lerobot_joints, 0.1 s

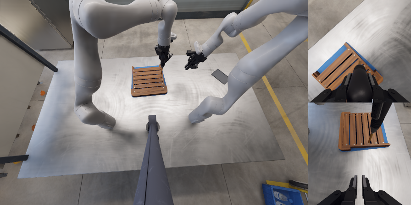R joints -17 17 -4 117 -28 56 121, 402 -283 192, 0 43 -90, 100 0 0, 10. L joints 48 37 0 69 1 68 -8, 455 -103 223, 7 -6 -100, -65 -76 0, 36. Camera -104 -3 800, 36 -2 -93, -6 -100 0
{"right_j1.pos": -17.3, "right_j2.pos": 17.2, "right_j3.pos": -4.2, "right_j4.pos": 116.6, "right_j5.pos": -28.4, "right_j6.pos": 55.8, "right_j7.pos": 121.4, "right_grip.pos": 12, "left_j1.pos": 47.9, "left_j2.pos": 37.4, "left_j3.pos": -0.2, "left_j4.pos": 69.1, "left_j5.pos": 1.2, "left_j6.pos": 67.9, "left_j7.pos": -7.8, "left_grip.pos": 42}

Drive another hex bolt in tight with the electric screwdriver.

{"right_j1.pos": -17.3, "right_j2.pos": 17.2, "right_j3.pos": -4.2, "right_j4.pos": 116.6, "right_j5.pos": -28.4, "right_j6.pos": 55.8, "right_j7.pos": 121.4, "right_grip.pos": 11, "left_j1.pos": 48.7, "left_j2.pos": 37.3, "left_j3.pos": 1.1, "left_j4.pos": 69.4, "left_j5.pos": 0.3, "left_j6.pos": 67.7, "left_j7.pos": -7.3, "left_grip.pos": 28}
